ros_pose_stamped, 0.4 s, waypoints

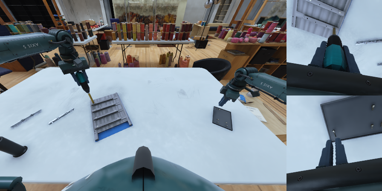R 524 -488 56, 2 0 -100, -86 51 -1, 7. L 551 330 197, 0 0 -100, -57 82 0, 33. Base. Head 0 42. Camera 112 0 492, 74 0 -67, 0 -100 0
right_pose: {position: {x: 0.5238, y: -0.4875, z: 0.0557}, orientation: {x: -0.497, y: 0.868, z: -0.003, w: 0.007}}
right_gripper: {position: 0.0072}
left_pose: {position: {x: 0.5508, y: 0.3303, z: 0.1975}, orientation: {x: 0.297, y: -0.955, z: -0.001, w: 0.000}}
left_gripper: {position: 0.0334}
base: {forward: 0.0000, left: 0.0000, turn_left: 0.000}
head: {pan: 0.001, tilt: 0.732}

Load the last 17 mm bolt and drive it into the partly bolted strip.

right_pose: {position: {x: 0.5219, y: -0.4830, z: 0.0345}, orientation: {x: -0.514, y: 0.858, z: -0.002, w: 0.007}}
right_gripper: {position: 0.0086}
left_pose: {position: {x: 0.5508, y: 0.3303, z: 0.1924}, orientation: {x: 0.297, y: -0.955, z: 0.001, w: 0.001}}
left_gripper: {position: 0.0002}
